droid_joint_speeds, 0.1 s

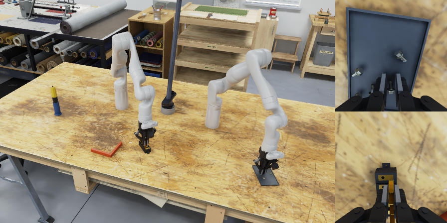R joints 33 45 -12 85 11 51 -5, 468 17 76, 0 0 -100, 70 -72 0, 7. L joints -42 45 2 95 -2 40 14, 428 671 30, 0 0 -100, 50 -87 0, 11. Camera 1671 512 1078, -81 -25 -53, -31 95 3

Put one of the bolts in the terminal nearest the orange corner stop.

[0.00, 0.00, 0.00, 0.00, 0.00, 0.00, 0.00, 1.00, 0.00, 0.00, 0.00, 0.00, 0.00, 0.00, 0.00, 1.00]
